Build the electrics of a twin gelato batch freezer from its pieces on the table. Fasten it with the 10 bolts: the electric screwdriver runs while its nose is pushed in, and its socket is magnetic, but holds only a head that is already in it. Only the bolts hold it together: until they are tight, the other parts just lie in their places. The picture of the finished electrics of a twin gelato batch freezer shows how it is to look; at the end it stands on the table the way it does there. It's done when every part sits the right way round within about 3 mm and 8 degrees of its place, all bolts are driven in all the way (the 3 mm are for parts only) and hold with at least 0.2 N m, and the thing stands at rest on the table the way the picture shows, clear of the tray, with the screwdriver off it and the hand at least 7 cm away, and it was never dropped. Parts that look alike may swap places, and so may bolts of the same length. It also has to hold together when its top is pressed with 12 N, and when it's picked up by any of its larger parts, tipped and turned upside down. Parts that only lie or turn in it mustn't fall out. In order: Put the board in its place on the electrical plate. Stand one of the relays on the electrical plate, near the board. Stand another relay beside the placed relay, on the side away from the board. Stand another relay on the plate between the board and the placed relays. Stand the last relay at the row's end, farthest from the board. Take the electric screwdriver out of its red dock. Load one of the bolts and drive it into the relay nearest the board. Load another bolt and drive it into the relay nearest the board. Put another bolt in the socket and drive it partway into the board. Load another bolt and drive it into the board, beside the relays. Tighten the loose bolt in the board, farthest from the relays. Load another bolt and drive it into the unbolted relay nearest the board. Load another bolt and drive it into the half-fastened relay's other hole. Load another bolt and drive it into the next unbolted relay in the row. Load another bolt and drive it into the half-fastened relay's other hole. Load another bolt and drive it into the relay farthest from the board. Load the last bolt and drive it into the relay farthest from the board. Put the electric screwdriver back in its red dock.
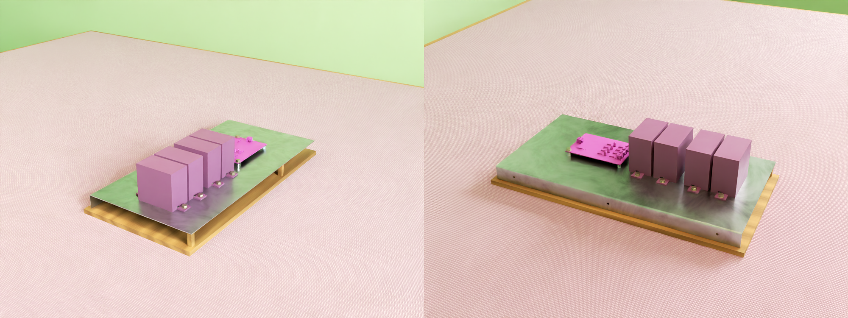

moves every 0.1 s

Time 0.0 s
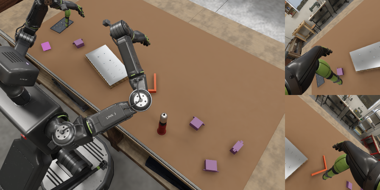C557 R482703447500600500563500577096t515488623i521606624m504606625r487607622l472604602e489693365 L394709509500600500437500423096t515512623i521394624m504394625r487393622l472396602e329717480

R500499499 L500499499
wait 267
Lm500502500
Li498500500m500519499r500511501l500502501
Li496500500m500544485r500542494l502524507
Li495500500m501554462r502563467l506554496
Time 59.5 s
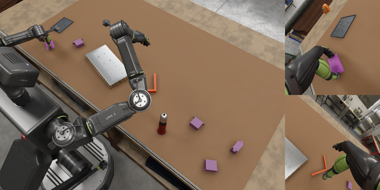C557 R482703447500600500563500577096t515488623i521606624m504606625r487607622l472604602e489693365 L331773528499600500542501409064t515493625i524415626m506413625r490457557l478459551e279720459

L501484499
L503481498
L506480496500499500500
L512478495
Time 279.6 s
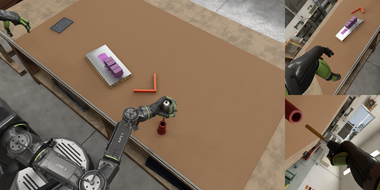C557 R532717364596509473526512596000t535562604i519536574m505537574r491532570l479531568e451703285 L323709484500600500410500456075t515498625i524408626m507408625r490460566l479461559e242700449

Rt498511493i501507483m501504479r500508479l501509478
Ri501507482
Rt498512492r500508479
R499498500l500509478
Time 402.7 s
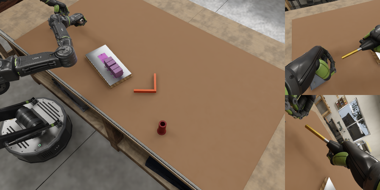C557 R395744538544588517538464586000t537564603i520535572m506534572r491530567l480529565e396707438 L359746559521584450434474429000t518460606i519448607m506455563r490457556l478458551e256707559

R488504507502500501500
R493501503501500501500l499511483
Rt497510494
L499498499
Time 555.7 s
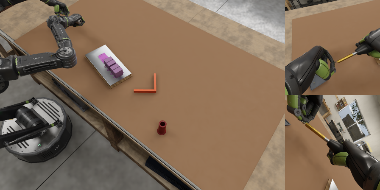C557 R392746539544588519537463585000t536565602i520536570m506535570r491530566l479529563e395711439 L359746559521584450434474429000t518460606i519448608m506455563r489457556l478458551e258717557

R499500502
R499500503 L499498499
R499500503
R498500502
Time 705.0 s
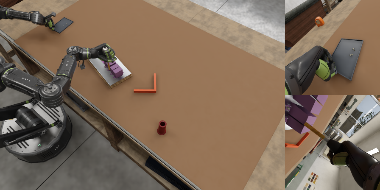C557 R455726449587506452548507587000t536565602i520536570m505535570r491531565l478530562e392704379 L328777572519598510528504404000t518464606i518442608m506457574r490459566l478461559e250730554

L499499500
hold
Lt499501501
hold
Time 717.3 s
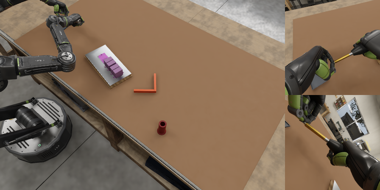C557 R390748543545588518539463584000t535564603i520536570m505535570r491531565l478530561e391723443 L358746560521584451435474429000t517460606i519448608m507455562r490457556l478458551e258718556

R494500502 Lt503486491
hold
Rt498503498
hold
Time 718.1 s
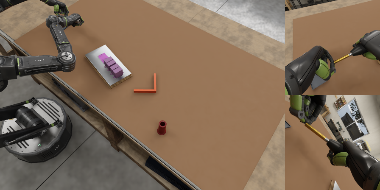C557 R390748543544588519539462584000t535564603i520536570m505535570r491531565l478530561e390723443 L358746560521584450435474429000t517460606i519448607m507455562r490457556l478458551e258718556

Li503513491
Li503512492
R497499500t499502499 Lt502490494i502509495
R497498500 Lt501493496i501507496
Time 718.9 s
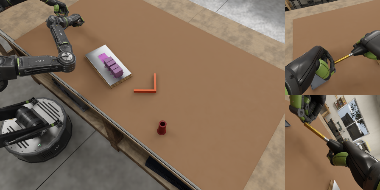C557 R390748542545588518539463584000t536563603i520536570m505535570r491531565l478530561e391723442 L358746560521584450435474429000t517459606i519450607m507455562r490457556l478458551e258718556

R501496497 Lt501497499r500500501l501500501
R503495497 Li500502499m500500502l501501501
R504495496t498503499l500510489 L500498498m500501502r500500502l501501502
R505495495 L499499499m500501502r500501502
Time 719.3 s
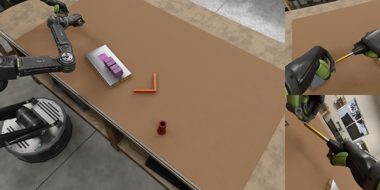C557 R392747541545587518539463584000t536563603i520536570m505535570r491531565l478530561e391722441 L359746559521584450434474429000t517459606i519450607m507455564r490458557l479459552e258718556

R504496495t498503498 Lm500501502
R503496496t498502498 Lr500500501l500500501
R501497498500500500500t499502499 Lm500500502r500500501
Lt500498499l500501501
hold
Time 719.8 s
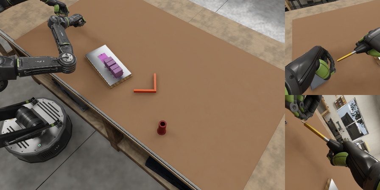C557 R393747540546587518539463584000t536563603i520536570m505535570r491531565l478530561e392722440 L359746559521584450434474429000t517459606i519450607m507456567r490458559l478459554e258718556

Lr500500501
Ri501508486 Lt501498499
Ll501500501
Rl501510490
Rt498503498
Lm499500501
Rt498504498l501510489
Rt498504498
hold
Rt498504497
hold
Rt498505497 Li500502499
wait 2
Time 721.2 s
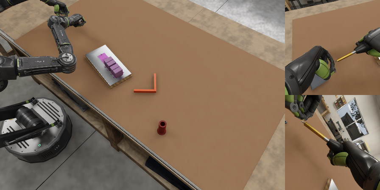C557 R393747540546587517539463584000t535565602i520536570m505535570r491531565l478531562e392722440 L359746559521584450434474429000t517459606i519450608m506456568r490458560l479460555e258718556

Rt497505498
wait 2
Rt499503498
Rt500501499
hold
Rt499502499
hold
Rt498503498
Rt498504498
hold
Rt498504498
hold
Rt498505497
hold
Ri501507486r498510489
hold
Rt498505497
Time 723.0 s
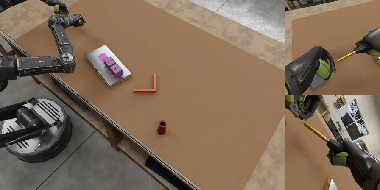C557 R393747540546587517539463584000t535564602i520536570m505535570r491531565l478531562e392722440 L359746559521584450434474429000t517459606i519450608m506456568r490458560l479460555e258718556

hold
hold
Rt497506496
hold
Rr499511490l501510488
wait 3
R500497498i502507486l501510489 L499500500t501495497i501504497
R502496496t498506496 L498501501501498502500t501491495i501507495m500500499r500500499l500500499
R507495492499500499500t499503498 L496504503503496505500t502488493i502510493m500499498r500500498l500499498
R514493485497501497500t500501500e507491488 L494506505505494508500m500500497r499499497
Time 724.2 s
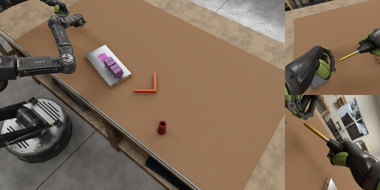C557 R395746538546587517538463585000t535565602i520536570m505535570r491531565l478530561e393722438 L358747560519586453437474427000t518458606i522450607m506456567r490458559l479460554e259718556

R522490477495502496500 L492509506506491511500t501491494m500500499r499500499l500500499
R527487471492502494500 L492510507507490512500t501496496i500504496m500501503r500500502l500500502
R531485467491502492500 L492512508509489512500t501503499i499495499m500500506r500501504l500500503
R533486466490502491500 L491513509509489512500t501506500i499492500m500500506l500501503
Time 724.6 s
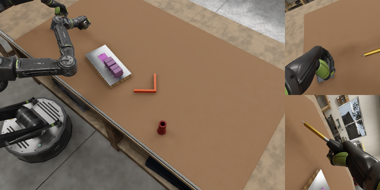C557 R407742526555583507537468587000t536563603i520536570m505535570r491531565l478530561e397716429 L354752564510593464453472416000t517459605i520449606m506457569r490458560l478459555e262715555

R534487466489503490500r499511491e507485476 L490512509509489512500t501506501m500499504
R534488465489503490500i501507486 L490512509510488511500i499496501m500500502r500500502l500500502
R533487464489503490500m500508487 L491513509510488511500m500500502r500500502l500500502
R533487464489503490500 L491513509510488510500r500500502
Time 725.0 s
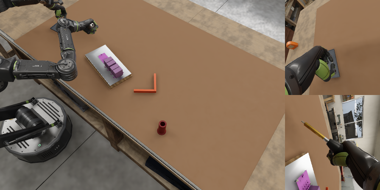C557 R423737511567574492537477590000t536563603i520536570m506535570r491531565l478530561e399711418 L350758569499597478474478406000t518464606i519442607m506456573r490459563l478460558e267714553

R534487464489503490500 L491512509511488510500r500500502l500500501
R534487464488503490500e501489477 L491512509511488509500l501500501
R534487464488503489500 L491513509511488509500r500501501
R534487464488503489500 L490514510511489508500r500501501
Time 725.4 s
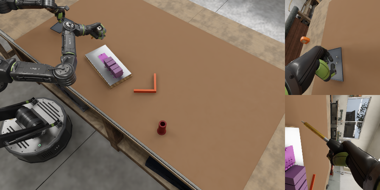C557 R439731495578559477537487592000t536563603i520536570m506535569r491531565l478530561e400707408 L347764573488599492493491401001t518465606i518442607m506456574r490459565l479460559e273714550

R534488465488503489500m500508488 L491513508510490507500l500501501
R534487466487503488500 L493513506508492505500
R534488466487504488500 L495512504506495504500
R534490466487504488500e498495484 L497510501503497502500
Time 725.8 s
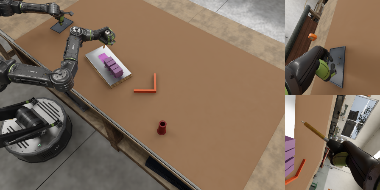C557 R455726479585538463541498591000t536563603i520536570m506535569r491531565l478530561e399705399 L344770577480598502505503400001t518465606i518442607m506456574r490460566l479461560e278717547

R533493467487503488500 L498506500e504500498
R531495469488503488500
R525500474490503490500l501510490
R516511481492502493500
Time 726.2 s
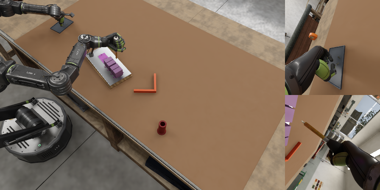C557 R468724467587518455545506589000t536563603i520536570m506535569r491531565l478530561e398704394 L344772577479598503507504400001t518465606i518442607m506456574r490460566l479461560e278716547

R507515488494501495500
R500519494496500497500
R497518497i500507486
R496513500500500499500
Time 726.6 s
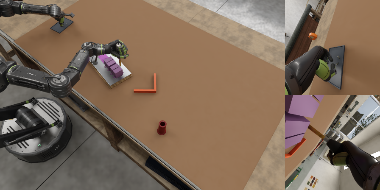C557 R471733462588508453546510588000t536563603i520536570m506535570r491531565l478531562e397707393 L344772577479598503507504400001t518465606i518442607m506456574r490460566l479461560e278717547

R497507501
hold
R498499499
Rt498503498i501507486
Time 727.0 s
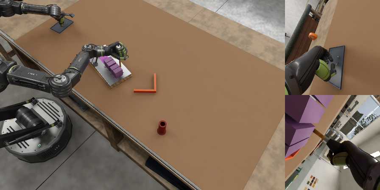C557 R471735462588507453547510588000t535563603i519536570m506535570r491531565l478531562e397708394 L344772577479598503507504400001t518465606i518442607m506456574r490460566l479461560e278717547

hold
Rt498504497
hold
Rt499502499m499508488
Rl501510489
hold
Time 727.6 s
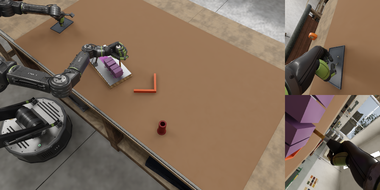C557 R471735462588507453547510588000t535564602i520536570m505535570r491531565l478531562e397708393 L344772577479598503507504400001t518465606i518442607m506456574r490460566l479461560e278717547

hold
hold
hold
Rt499503499
Rr499510490
Rt498504498
Rm500508488
Ri502507486
Rt499502499
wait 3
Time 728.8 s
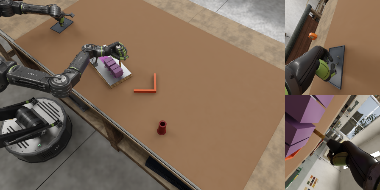C557 R471735462588507453547510588000t535563603i520536570m506535570r491531564l478531561e397708393 L344772577479598503507504400001t518465606i518442607m506456574r490460566l479461560e278717547

Rm500508489
hold
hold
Ri501507486
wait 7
Rr498511491
hold
hold
Rr499511491
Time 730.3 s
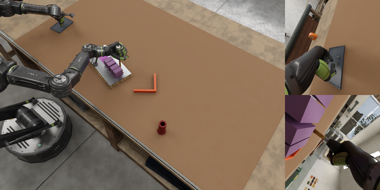C557 R471735462588507453547510588000t535563603i520536570m506535570r491531564l478531562e397708393 L344772577479598503507504400001t518465606i518442607m506456574r490460566l479461560e278717547

hold
hold
Ri500507485
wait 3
Rt499503498m499508488
R498498500
Ri501507486
R497499499t498504498m500508488
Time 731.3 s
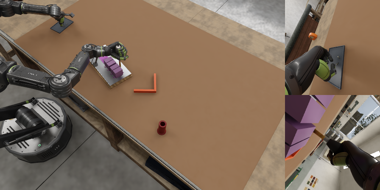C557 R470735462588507453547510588000t535564603i520536570m505535570r491531564l478531562e397708393 L344772577479598503507504400001t518465606i518442607m506456574r490460566l479461560e278717547

R496500499
R496500498
R497500499t499502499
R498500499
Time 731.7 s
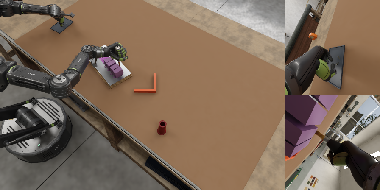C557 R470736462588507453547510588000t535564603i520536570m505535570r491531564l478531562e397708393 L344772577479598503507504400001t518465606i518442607m506456574r490460566l479461560e278717547

hold
R498499500
hold
R498500500
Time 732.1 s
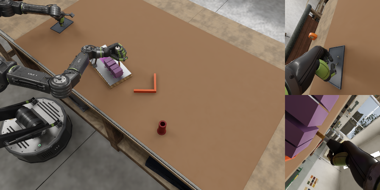C557 R469737462588507453547510588000t535563603i520536570m505535570r491531564l478531562e397709393 L344772577479598503507504400001t518465606i518442607m506456574r490460566l479461560e278717547

R499501499i502507486
R500501499
R500501499r499511491
R499501499
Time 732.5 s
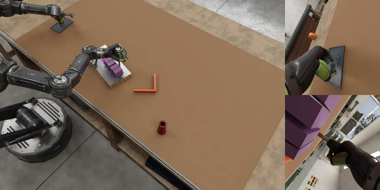C557 R470738462588507453547509588000t535563603i520536570m505535570r491531564l478531562e397709393 L344772577479598503507504400001t518465606i518442607m506456574r490460566l479461560e278717547

R499500499i501507486
R499500499
hold
hold
Rl500509489
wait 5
Rl501509489
hold
R499501500
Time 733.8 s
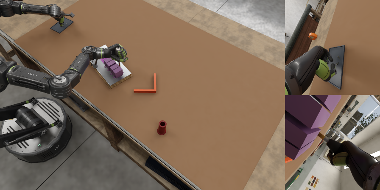C557 R470738461588508453547509588000t535563603i520536570m505535570r491531564l478531561e397709393 L343772577479598503507504400001t518465606i518442607m506456574r490460566l479461560e278717547

R499503500
R499504499
R499504499
R500504499
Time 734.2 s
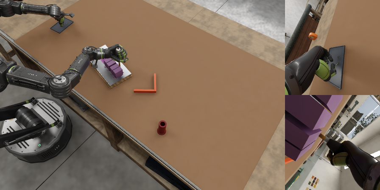C557 R470739461588508453547509588000t535563603i520536570m505535570r491531564l478531561e397709393 L343772577479598503507504400001t518465606i518442607m506456574r490460566l479461560e278717547

Ri500507486l502510489
hold
hold
Rt499503498
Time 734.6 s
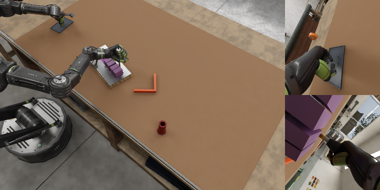C557 R470739461588509453547509588000t535563603i519536570m505535570r491531564l478531561e397709393 L343772577479598503507504400001t518465606i518442607m506456574r490460566l479461560e278717547

R499503499
Rt499504498i501507486
hold
Rt498504497
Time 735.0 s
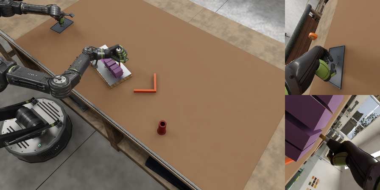C557 R470740461588509453546509588000t535564603i520536570m505535570r491531564l478531561e397709393 L343772577479598503507504400001t518465606i518442607m506456574r490460566l479461560e278717547

Rt498505497
hold
hold
R498503499t498505497
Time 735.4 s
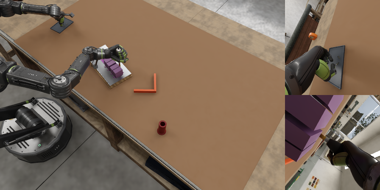C557 R470740461588509453546509588000t535564602i520536570m505535570r491531564l478531561e397709393 L343772577479598503507504400001t518465606i518442607m506456574r490460566l479461560e278717547

Rl501509489
hold
R499503500
Rt498506497
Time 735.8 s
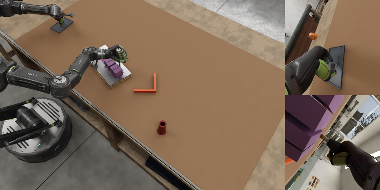C557 R470740461588509453547509588000t535564602i520536570m505535570r491531564l478531561e397710393 L343772577479598503507504400001t518465606i518442607m506456574r490460566l479461560e278717547

Ri502507486
Rt498506496
hold
Rt499502498
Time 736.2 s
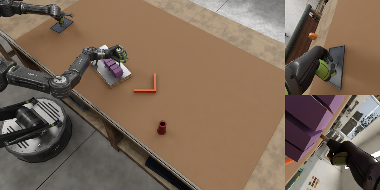C557 R470740461588509453547509588000t535565602i520536570m505535570r491531564l478531561e397710393 L343772577479598503507504400001t518465606i518442607m506456574r490460566l479461560e278717547

Rt499501499
hold
hold
Rt499502499
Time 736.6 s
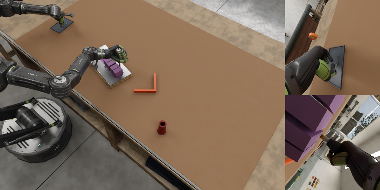C557 R470740461588509453546509588000t535563602i520536570m505535570r491531565l478531561e397710393 L343772577479598503507504400001t518465606i518442607m506456574r490460566l479461560e278717547

hold
Ri501507486r499510490
Rm500508487
hold
hold
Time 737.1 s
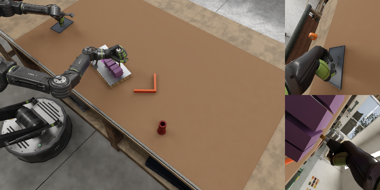C557 R470740461588509453547509588000t535563602i520536570m506535570r491531564l478531561e397710393 L343772577479598503507504400001t518465606i518442607m506456574r490460566l479461560e278717547

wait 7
R498501500
R498499500
R498496500i500508486
R498493500
R498486500
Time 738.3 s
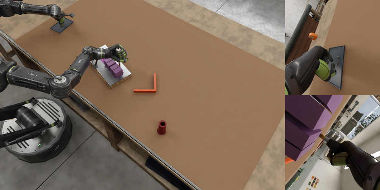C557 R470739461588508453547510588000t535563602i519536570m506535569r491531564l478531561e397709393 L344772577479598503507504400001t518465606i518442607m506456574r490460566l479461560e278717547

R499477500t499503499
R500470500
R501471501
R501476501t498504498m499508488
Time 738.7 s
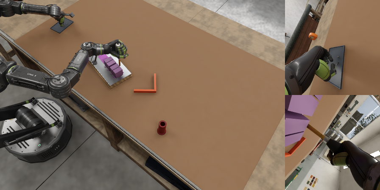C557 R471731461588507453547510588000t535563603i519536570m506535569r491531564l478531561e397707392 L343772577479598503507504400001t518465606i518442607m506456574r490460566l479461560e278717547

R501484501i501508486
R500491501
Rt498505497
Rm500508488
hold
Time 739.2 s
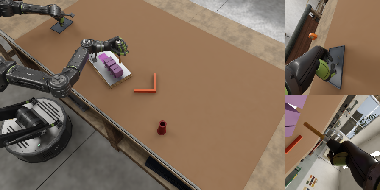C557 R471725462588507453547510588000t535564603i519536570m505535570r491531564l478531561e397706392 L344772577479598503507504400001t518465606i518442607m506456574r490460566l479461560e278717547

R498498499t498505497
hold
Rt498506497
hold
Rt498506496i502507486
hold
Rr499511491
Rt499502499
Rt499501499
hold
Rt499502499
hold
hold
hold
Ri501508487
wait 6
Rl500509489
Ri500508486
hold
hold
Rt499503499
Rt499504498l501509489
hold
L499500500
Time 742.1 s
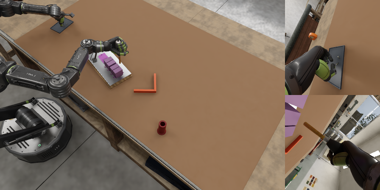C557 R471725462588507453547510588000t535564603i519536570m506535570r491531564l478531561e397706392 L344772577479598503507504400001t518465606i518442607m506456574r490460566l479461560e278717547

Rt498504497i501508486 L500501499
Rt498505497 L500502499
L500503499
Rr498510491l502510489 L501503499
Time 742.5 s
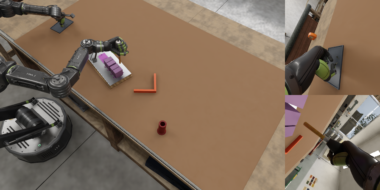C557 R471725462588507453547510588000t535564602i519536570m506535570r491531564l478531561e397706392 L344774576479598503507504400001t518465606i518442607m506456574r490460566l479461560e279717546

Rt498505497 L501503498
L500503499
L500503499500501500500
Ri502507486 L500503500
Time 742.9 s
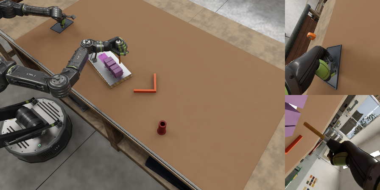C557 R471725462588507453547510588000t535564602i519536570m506535570r491531564l478531561e397706392 L345775576479598503506504400001t518465606i518442607m506456574r490460566l479461560e280718545

Rt498506497 L500502500
L500502500
Rt499502499 L499502500
L498502499
